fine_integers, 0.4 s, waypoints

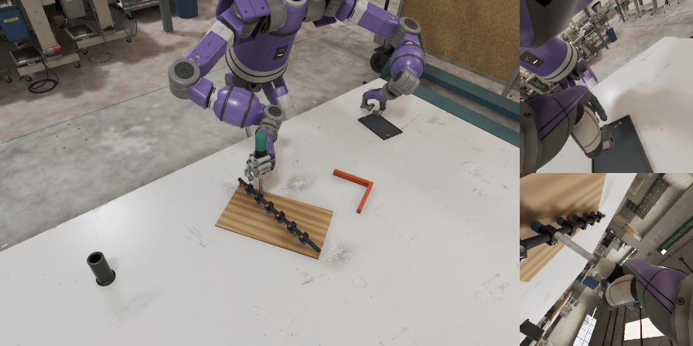R 533 -464 928, 13 -99 -5, 99 13 -3, 0, tips 35 64 103, 20 37 68, 5 36 68, -10 34 61. L 376 210 784, -2 0 -100, 100 10 -2, 2, tips 17 -34 106, 18 -60 108, 6 -44 74, -10 -40 66. Base. Camera 1149 -800 1596, -61 39 -69, 53 85 1
53342,-46356,92757,11320,13300,-11130,0,3525,6373,10272,1985,3733,6800,488,3648,6753,-972,3414,6094,37634,21046,78416,-20986,-23115,229,216,1741,-3446,10594,1844,-5964,10767,609,-4359,7436,-1015,-4029,6615,0,0,0

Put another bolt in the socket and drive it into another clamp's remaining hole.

53357,-46329,92407,11250,13204,-11229,0,3416,6448,10199,2155,4639,5705,588,4448,5953,-988,4325,5262,37673,21022,78402,-20982,-23111,230,205,1704,-3516,10596,1807,-5906,10768,626,-4355,7451,-1018,-4045,6549,6,15,-1
